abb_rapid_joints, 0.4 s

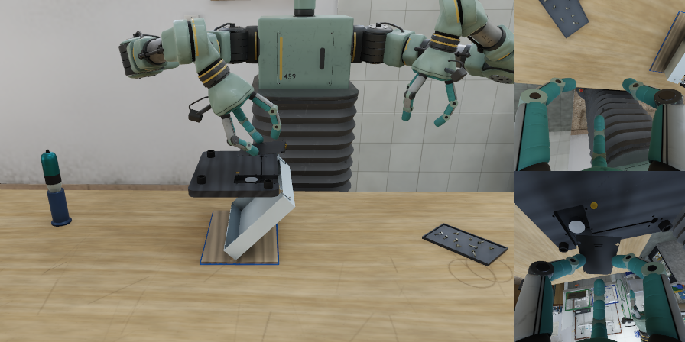R joints 89 36 -77 80 -96 97 53, 566 -115 246, -5 55 -83, -76 52 39, 44, tips 0 -32 146, 25 15 145, -25 14 145. L joints 81 53 -55 114 -128 138 -36, 422 243 262, -4 -21 -98, 67 -73 13, 78, tips 0 47 146, 41 -23 147, -41 -24 146. Torso joints 321. Base. Camera 1416 -90 515, -93 -4 -37, -4 100 -1
T_ROB_R: MoveAbsJ [89.4,36.3,-77.2,79.6,-96.1,96.8,53.5], vmax, fine, tool0;
T_ROB_R: g_MoveTo 43.6;
T_ROB_R: Set_thumb [0.0,-31.6,145.9];
T_ROB_R: Set_index [25.1,15.1,145.4];
T_ROB_R: Set_middle [-24.9,14.1,144.8];
T_ROB_L: MoveAbsJ [80.7,52.7,-54.8,114.1,-128.1,137.9,-36.0], vmax, fine, tool0;
T_ROB_L: g_MoveTo 78.0;
T_ROB_L: Set_thumb [0.0,46.9,146.4];
T_ROB_L: Set_index [40.7,-23.4,146.7];
T_ROB_L: Set_middle [-40.7,-23.6,146.3];
Set_torso [320.8];
Set_base [0.0,0.0,0.0];

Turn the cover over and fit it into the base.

T_ROB_R: MoveAbsJ [94.1,30.8,-86.0,75.7,-104.4,99.7,44.7], vmax, fine, tool0;
T_ROB_R: g_MoveTo 42.0;
T_ROB_R: Set_thumb [0.0,-30.8,145.7];
T_ROB_R: Set_index [24.5,14.2,144.8];
T_ROB_R: Set_middle [-24.7,13.9,144.7];
T_ROB_L: MoveAbsJ [90.2,53.1,-67.2,115.8,-135.4,142.7,-41.6], vmax, fine, tool0;
T_ROB_L: g_MoveTo 79.0;
T_ROB_L: Set_thumb [0.0,47.1,146.4];
T_ROB_L: Set_index [41.0,-23.5,146.7];
T_ROB_L: Set_middle [-41.1,-23.9,146.1];
Set_base [0.0,-0.1,0.0];
